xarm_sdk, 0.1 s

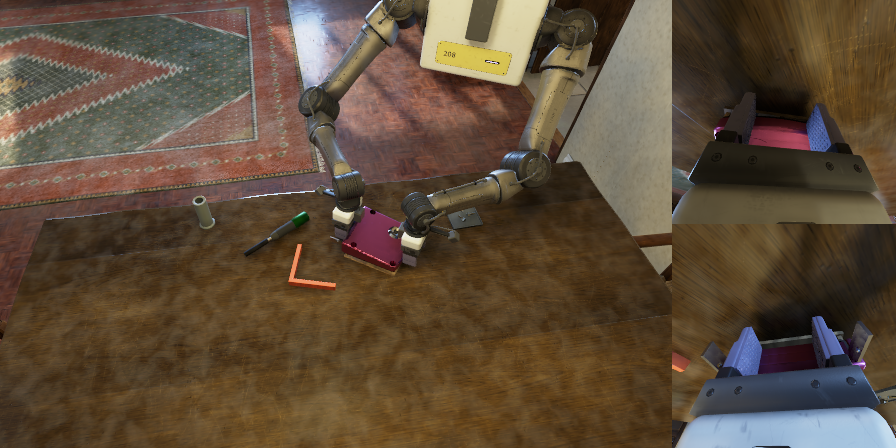R 540 -213 36, 0 -1 -100, -100 8 0, 64. L 558 1 38, 1 6 -100, 100 -8 0, 64. Base. Camera 1345 86 1095, -59 -24 -77, -37 93 -1
right.set_servo_cartesian([540.0, -212.5, 36.2, -179.9, -0.5, -94.8])
right.set_gripper_position(577)
left.set_servo_cartesian([558.4, 0.6, 37.7, 179.9, -3.4, 85.4])
left.set_gripper_position(582)
base.move(0.0, 0.0, 0.0)

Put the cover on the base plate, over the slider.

right.set_servo_cartesian([539.4, -216.5, 37.6, -179.5, -0.4, -94.8])
right.set_gripper_position(576)
left.set_servo_cartesian([557.2, 3.6, 42.7, 179.6, -2.5, 85.0])
left.set_gripper_position(579)
